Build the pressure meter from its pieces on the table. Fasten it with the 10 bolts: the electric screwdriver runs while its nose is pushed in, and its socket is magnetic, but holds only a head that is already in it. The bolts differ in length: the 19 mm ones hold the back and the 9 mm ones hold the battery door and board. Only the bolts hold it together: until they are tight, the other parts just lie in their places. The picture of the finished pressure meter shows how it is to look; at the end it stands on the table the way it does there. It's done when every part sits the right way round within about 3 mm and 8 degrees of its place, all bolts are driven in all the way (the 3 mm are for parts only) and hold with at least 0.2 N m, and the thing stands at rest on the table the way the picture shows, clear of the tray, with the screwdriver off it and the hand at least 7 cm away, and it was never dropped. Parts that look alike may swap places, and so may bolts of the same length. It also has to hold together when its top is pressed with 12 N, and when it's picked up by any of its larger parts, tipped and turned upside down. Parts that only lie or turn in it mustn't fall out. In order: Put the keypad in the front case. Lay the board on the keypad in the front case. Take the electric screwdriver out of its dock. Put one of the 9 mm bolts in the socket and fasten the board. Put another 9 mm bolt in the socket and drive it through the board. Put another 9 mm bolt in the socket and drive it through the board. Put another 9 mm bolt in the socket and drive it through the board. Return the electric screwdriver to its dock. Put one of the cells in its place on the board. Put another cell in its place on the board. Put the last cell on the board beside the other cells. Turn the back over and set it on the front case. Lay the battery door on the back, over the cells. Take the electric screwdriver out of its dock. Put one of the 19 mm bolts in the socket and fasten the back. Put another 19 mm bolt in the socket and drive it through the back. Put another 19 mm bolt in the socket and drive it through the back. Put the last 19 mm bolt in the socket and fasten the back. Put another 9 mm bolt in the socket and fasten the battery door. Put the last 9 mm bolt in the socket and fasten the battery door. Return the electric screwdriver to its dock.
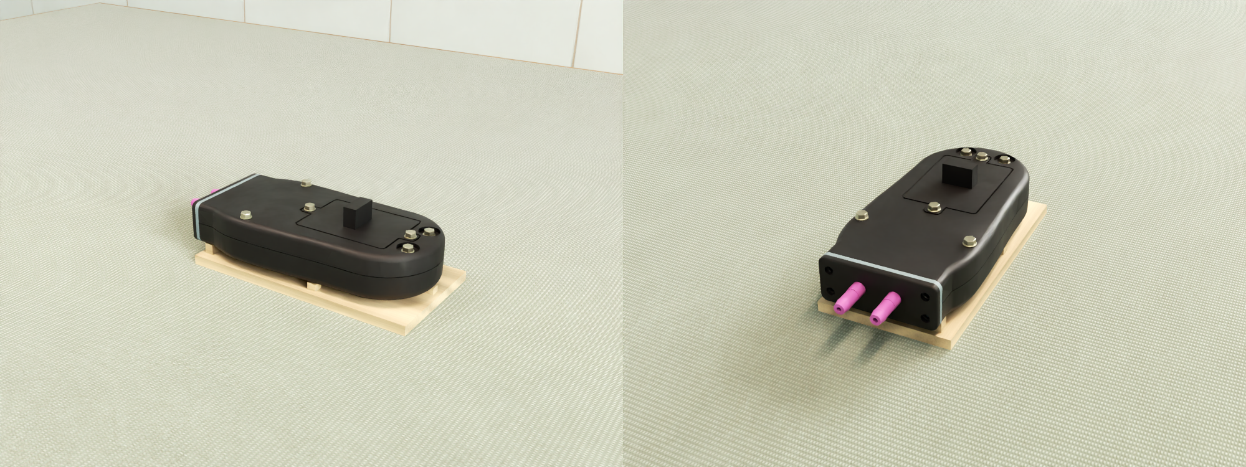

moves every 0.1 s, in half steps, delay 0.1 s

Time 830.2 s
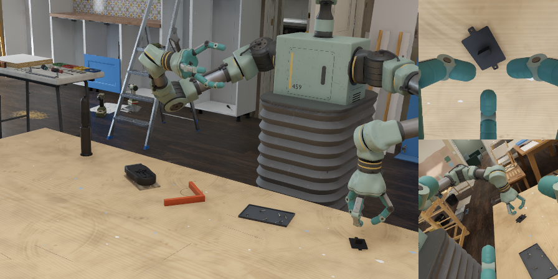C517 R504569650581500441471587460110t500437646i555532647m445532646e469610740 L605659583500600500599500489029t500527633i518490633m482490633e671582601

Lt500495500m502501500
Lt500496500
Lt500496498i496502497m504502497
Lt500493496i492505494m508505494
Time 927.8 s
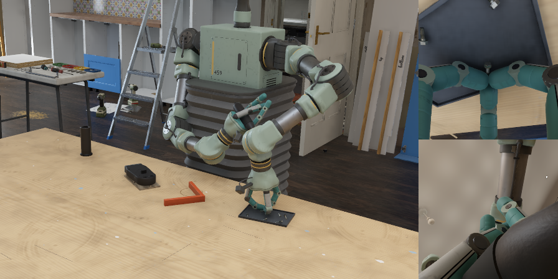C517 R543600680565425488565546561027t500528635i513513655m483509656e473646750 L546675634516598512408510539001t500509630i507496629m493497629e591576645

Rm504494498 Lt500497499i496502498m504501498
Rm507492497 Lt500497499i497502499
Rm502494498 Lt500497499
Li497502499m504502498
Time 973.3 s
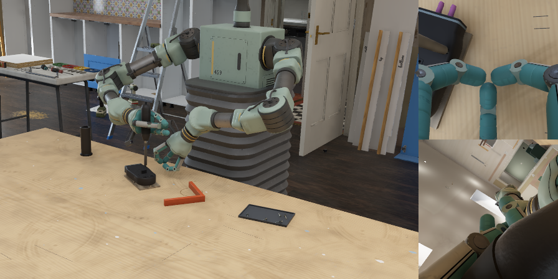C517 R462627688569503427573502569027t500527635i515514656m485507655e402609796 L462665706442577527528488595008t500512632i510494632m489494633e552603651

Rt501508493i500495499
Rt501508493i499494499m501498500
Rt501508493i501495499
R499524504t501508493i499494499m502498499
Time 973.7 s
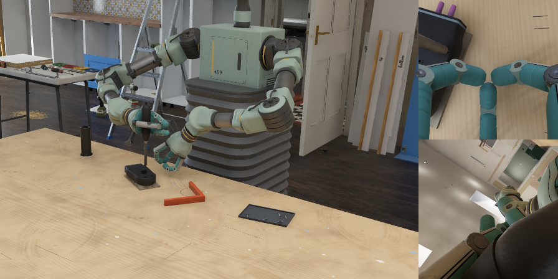C517 R462627688569504427573502569027t500527635i513513655m484508656e402609796 L462665706442577527528488595008t500512632i510494632m489494633e552603651

Rt501508493m501498499
Rt501508493m502498499
Rt501508493
Rt501508493
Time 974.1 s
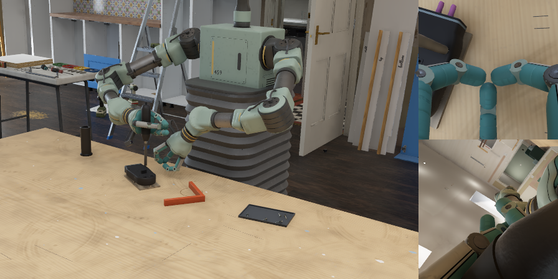C517 R462627688569504427573502569025t500527635i511512655m485508655e402609796 L462665706442577527528488595008t500512632i510494632m489494633e552603651

Rt501508493i502495500
R498524502t501508493
Rt501508493
Rt501508493i502495500
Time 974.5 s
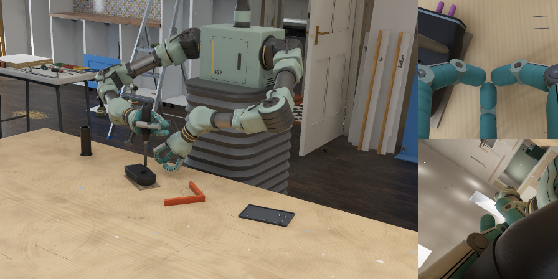C517 R462627688569504427573502569025t500527635i512512655m485508655e402609796 L462665706442577527528488595008t500512632i510494632m489494633e552603651

R497524505t501508493
Rt501508493
R497524505t501508493
Rt501508493i502496500
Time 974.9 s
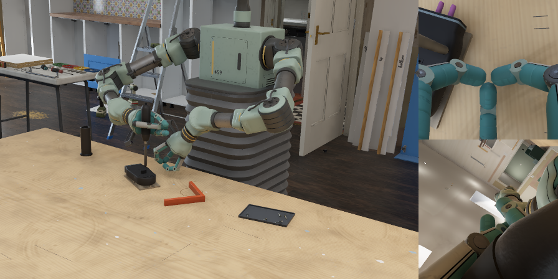C517 R462627688569504427573502569025t500527635i512512655m485508655e402609796 L462665706442577527528488595008t500512632i510494632m489494633e552603651

R498524502t501508493
Rt501508493
Rt501508493
R499524504t501508493
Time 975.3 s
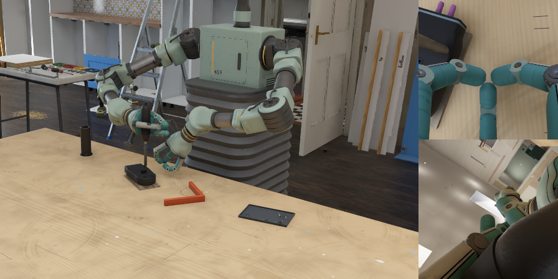C517 R462627688569504427573502569025t500527635i513512655m485508655e402609796 L462665706442577527528488595008t500512632i510494632m489494633e552603651

R499524504t501508493
Rt501508493
Rt501508493
R499524504t501508493i502495500
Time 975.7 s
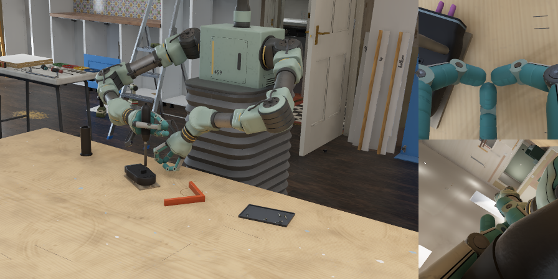C517 R462627688569504427573502569025t500527635i513512655m485508655e402609796 L462665706442577527528488595008t500512632i510494632m489494633e552603651

Rt501508493
Rt501508493
Rt501508493
Rt501508493m501498500
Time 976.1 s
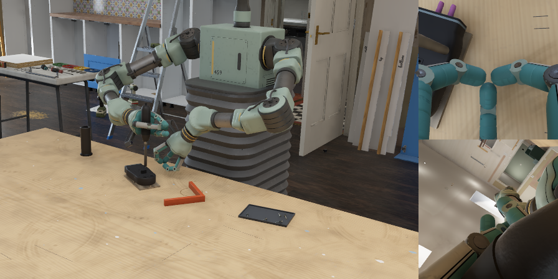C517 R462628688569504427573502569026t500527635i513512655m485508655e402609796 L462665706442577527528488595008t500512632i510494632m489494633e552603651

Rt501508493
R498524502t501508493
Rt501508493
Rt501508493
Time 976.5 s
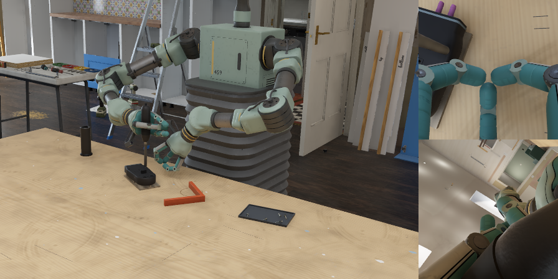C517 R462628688569504427573502569026t500527635i513512655m484508656e402609796 L462665706442577527528488595008t500512632i510494632m489494633e552603651

R499526504t501508493
Rt501508493i501496500
Rt501508493m502497500
Rt501508493
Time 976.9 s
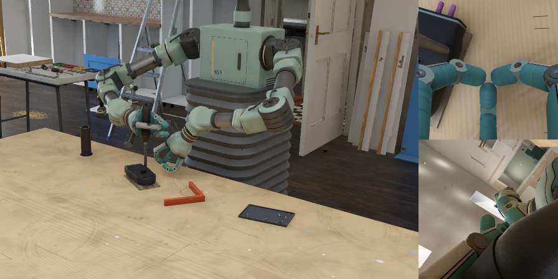C517 R462628688569504427573502569027t500527635i514513656m484508656e402609796 L462665706442577527528488595008t500512632i510494632m489494633e552603651

Rt501508493i500495500
Rt501508493m503497499
Rt501508493i500495500m504496499
Rt501508493i497493499
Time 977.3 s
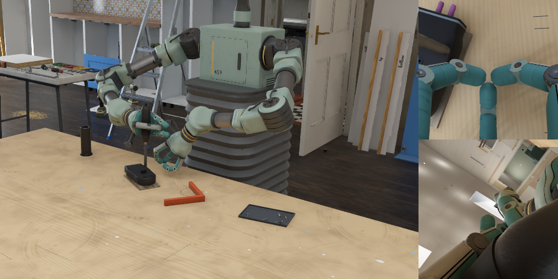C517 R462628688569504427573502569028t500527635i515514656m484508656e402609796 L462665706442577527528488595008t500512632i510494632m489494633e552603651

Rt501508493i495492498
Rt501508493m503497499
Rt501508492i496493498m507494498
Rt501508493i500495499m507494497
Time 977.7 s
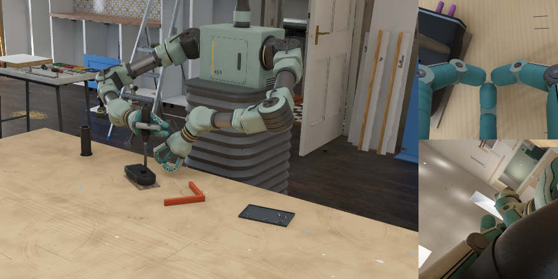C517 R462628688569504428572502569023t500527635i510511655m486508656e402609796 L462665706442577527528488595008t500512632i510494632m489494633e552603651

Rt501508493m501497499
Rt501508493i504497500m498498500
Rt501509493i504498500m498498500
Rt501508493i504498501m497498500
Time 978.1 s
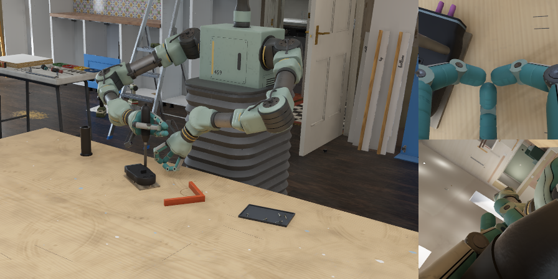C517 R462628688569504427573502569021t500526636i511511654m487507655e402609796 L462665706442577527528488595008t500512632i510494632m489494633e552603651

Rt501508492i504498501m498498500
Rt501509492m497499500
Rt501509493i503496500
R495514507492500489500t501508493
R490502512487500486500t501509492
R480494522482500479500t501509492i502496500m500498500
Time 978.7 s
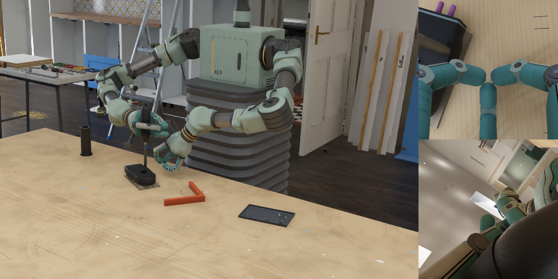C517 R462628688569503427573502569025t500526636i513513655m485508655e403610797 L462665706442577527528488595008t500512632i510494632m489494633e552603651

R473490530475500474500t501508492
R467488537470500469500t501508493i501496500e536564540
R463490542468500470500t501508493m499498500
R462490544467500468500t501508493
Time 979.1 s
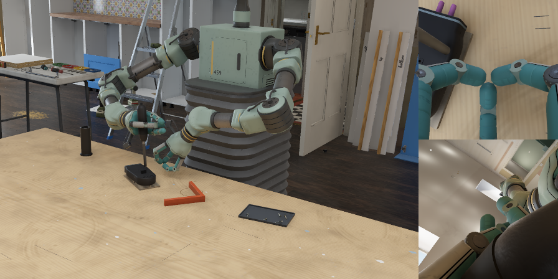C517 R458625692568488428572501569026t500528634i513512655m485508655e406617803 L462665706442577527528488595008t500512632i510494632m489494633e552603651

R460490547468502470500t501508493
R460490547468502470500t501508493
R460494545470502469500t501508493
R465496539472500473500t501508493
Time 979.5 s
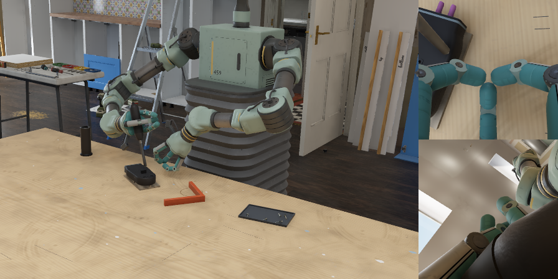C517 R451623699565467431573501569025t500527634i513512655m485508655e411624807 L462665706442577527528488595008t500512632i510494632m489494633e552603651

R473496530477500478500t501508493
R484492522485500485500t501508493
R492488512t501508493
R496480509t501508493
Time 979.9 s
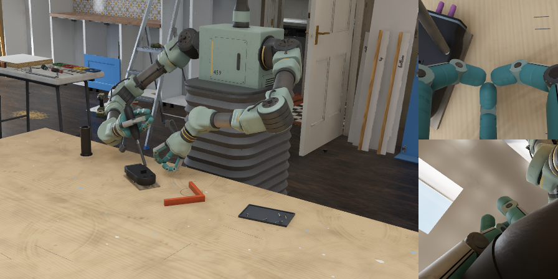C517 R447622703561453436573500568025t500527635i513512655m485508655e414627808 L462665706442577527528488595008t500512632i510494632m489494633e552603651

R498474509t501508493
R496468511t501508493i500498500
R494464511t501508493
R496468509t501508493m498498500
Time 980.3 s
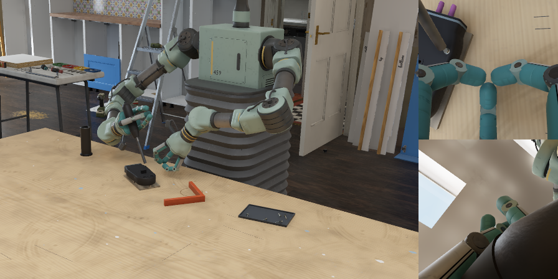C517 R446618705560451436573500568026t500527635i514512655m485508655e413626810 L462665706442577527528488595008t500512632i510494632m489494633e552603651

R497476507t501508493
Rt501508493i499497500
Rt501508493m499497500
Rt501508493
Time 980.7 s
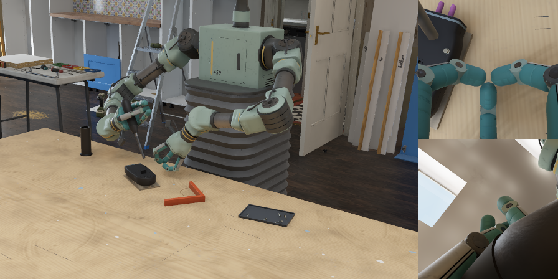C517 R445615705560451436573500568027t500527635i514513656m484509655e412625811 L462665706442577527528488595008t500512632i510494632m489494633e552603651

Rt501508493i500498500
Rt501508493i501498500
Rt501508493i500498500m500496500
Rt501508493
Rt501508493
Rt501508493i498496499m498497500
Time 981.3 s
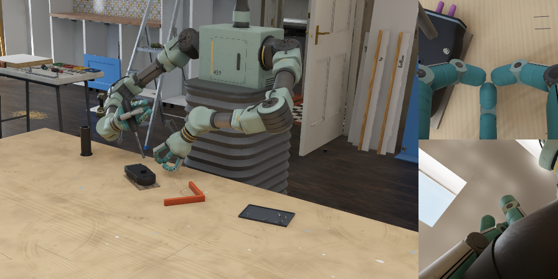C517 R445615706560451436573500568029t500527635i515514656m483509656e412625811 L462665706442577527528488595008t500512632i510494632m489494633e552603651

Rt501509493i497495499
Rt501508493i498496499
Rt501509492i498495499
Rt501509492i498495499
Rt501509492i498495499
Rt501509492i498495499m500496499
Rt501508493
Rt501509492m502495499
Rt501508493m503494499
Rt501508493i500497499
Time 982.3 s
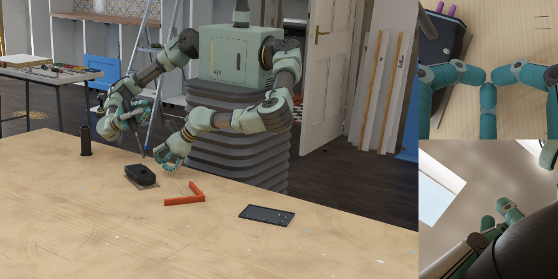C517 R445615706560451436573500568025t500527635i511512655m484508656e412625811 L462665706442577527528488595008t500512632i510494632m489494633e552603651

Rt501508493
Rt501508493i501497500m500496499
Rt501508493i499496499
Rt501508493
Rt501508493i500496500
Rt501508493i501497500
Rt501508493
Rt501508493i502498501
Rt501508493i502497501m498497500
Rt501508493i503498501
Rt501508493i502498500
Rt501508493i502498500
Rt501508493m498498500
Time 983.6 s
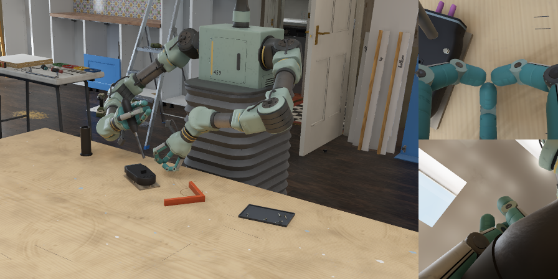C517 R445615706560451436573500568026t500527635i514513656m485508655e412625811 L462665706442577527528488595008t500512632i510494632m489494633e552603651

Rt501508493
Rt501508493i500497500
Rt501508493
Rt501508493i499496500
Rt501508493
Rt501508493i498496499m500497500
Rt501508493i496495498
Rt501508493
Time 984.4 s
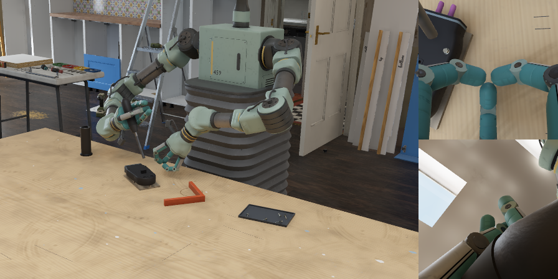C517 R445615706560451436573500568026t500527635i513512655m484508656e412625811 L462665706442577527528488595008t500512632i510494632m489494633e552603651

Rt501508493i500497499
Rt501508493
Rt501508493i500497500
Rt501508493i501498501
Rt501508493
Rt501508493
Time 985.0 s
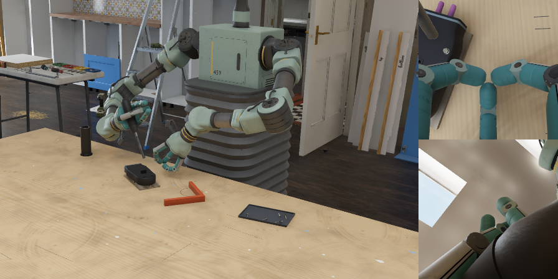C517 R445615706560451436573500568027t500527635i514513656m485508656e412625811 L462665706442577527528488595008t500512632i510494632m489494633e552603651

Rt501508493
Rt501508493i499496499
Rt501508493
Rt501508493
Rt501508493
Rt501508493
Rt501508493
Rt501508493
Rt501508493
Rt501508493i501497500
Rt501508493
Rt501508493
Rt501508493
Rt501508493
Rt501508493
Rt501508493
Rt501508493
Rt501508493m501496499
Rt501508493
Rt501508493
Rt501508493m499497500
Rt501508493
Rt501508493
Rt501508493
Rt501508493
Rt501508493i501496500
Rt501508493m499497500
Rt501508493
Rt501508493
Rt501508493
Rt501508493
Rt501508493
Rt501508493
Rt501508493i499497500
Rt501508493
Rt501508493
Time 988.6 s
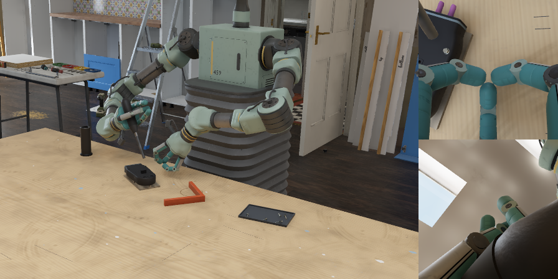C517 R445615706560451436573500568027t500527635i514513656m484508656e412625811 L462665706442577527528488595008t500512632i510494632m489494633e552603651

Rt501508493i498496499
Rt501508493i497495498
Rt501508493
Rt501508493i500497499m500496499
Rt501508493i501497500
Rt501508493i500497500m501496499 L510490498
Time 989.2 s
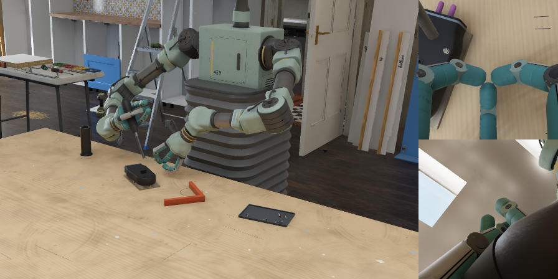C517 R445615706560451436573500568024t500527635i512512655m485508655e412625811 L462665706442577527528488595008t500512632i510494632m489494633e552603651

Rt501508493 L523480491
Rt501508493i500497500 L541470480502496498500
Rt501508493i501498500 L561462468505490495500
Rt501508493i502498500 L578466452513476485500
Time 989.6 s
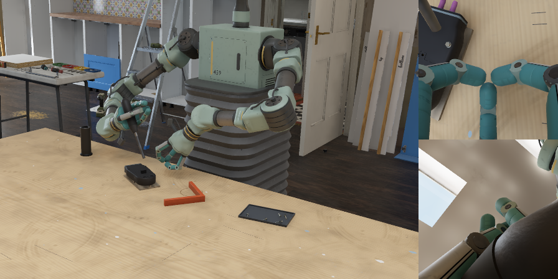C517 R445615706560451436573500569024t500527635i512512655m486507655e412625811 L466662703442577527527487595008t500512632i510494632m489494633e557600649

Rt501508493m499497500 L591476435524458475500
Rt501508493 L599488423534442465500e599466485
Rt501508493i500497500 L602496417539432460500
Rt501508493m499497500 L603500412539428458500
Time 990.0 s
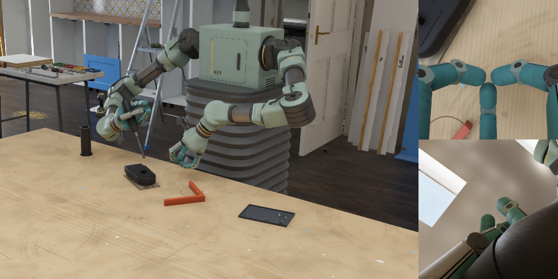C517 R445615705560451436573500568025t500527635i512512655m485508655e412625811 L480659693448582524499471596008t500512632i510494632m489494633e572595646

Rt501508493 L603500412539424458500
Rt501508493i501497500 L603502412535422459500
Rt501508493m500497499 L605500414533420459500
Rt501508493 L605500414531420459500
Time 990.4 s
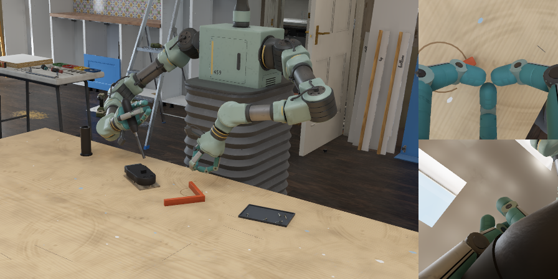C517 R445615705560451436573500569025t500527635i512512655m485508655e412625811 L496660679457588522455459579008t500512632i510494632m489494633e587591647

Rt501508493 L607500412529418460500
Rt501508493m500497499 L605500410527418460500
Rt501508493m501496499 L603502411523416461500
Rt501508493i501498501m501496499 L603502414521414461500e556472514
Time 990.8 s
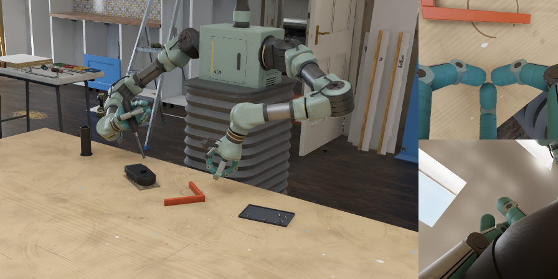C517 R445615705560451436573500568024t500527635i513512655m486507654e412625811 L512661665468593519419462545008t500512632i510494632m489494633e599588649

Rt501508493 L602504417519414462500
Rt501508493 L602504417515414462500
Rt501508493i501498500m500497500 L600504417513414463500
Rt501508493 L600502415509412464500
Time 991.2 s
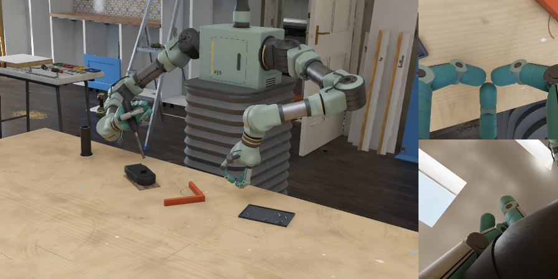C517 R445615705560451436573500568025t500527635i515514656m487506654e412625811 L528662652478596516402478500008t500512632i510494632m489494633e607584652

Rt501508493i501497500 L599500413508410466500
Rt501508493m499498501 L599498413506410466500
Rt501508493i499496500m498498501 L601498413504410467500
Rt501508493m497499501 L593504423500418469500
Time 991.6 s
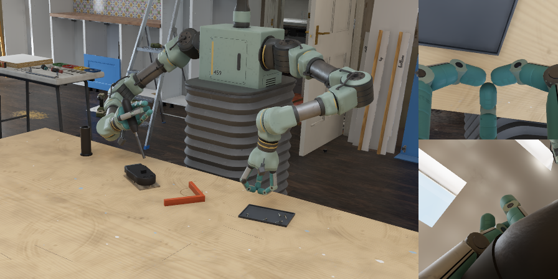C517 R445615705560451436573500568029t500527635i517515657m484509656e412625811 L543662638489599512411496454008t500512632i510494632m489494633e613582654

Rt501508493m501495499 L583516435499428474500
Rt501508493i496494499m504494498 L561526455498448482500
Rt501508493i496494498m502495499 L538536474500470488500
Rt501508493m498497500 L516532489
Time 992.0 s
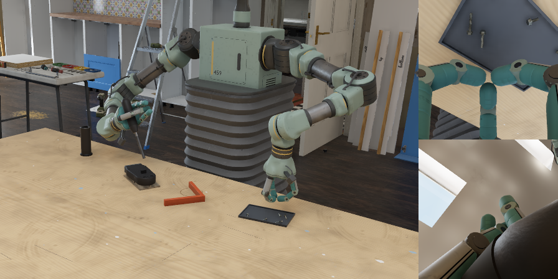C517 R445615705560451436573500568026t500527635i514513656m486508655e412625811 L555666629497599510431506428008t500512632i510494632m489494633e614582655

Rt501508493
Rt501508493i499496499m496498500
Rt501508493
Rt501508493i500496499m498496500
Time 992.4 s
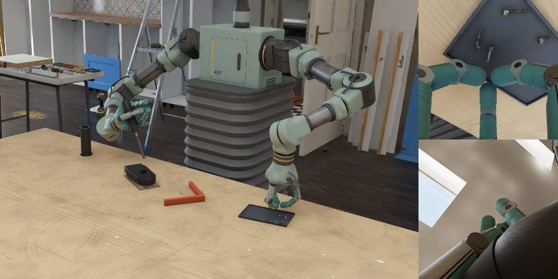C517 R445615705560451436573500568026t500527635i510511654m482509656e412625811 L555668628499599510432506427008t500512632i510494632m489494633e613583654

Rt501508493m500495499
Rt501508493i500496499m501495499
Rt501508493i499496500m501495499
Rt501508493i500497500m500496499
Rt501508493
Rt501508493i502498500m500497500
Rt501508493m501496499
Rt501508493m501497500
Rt501508493m500497500
Rt501508493i501497501
Rt501508493m499497500
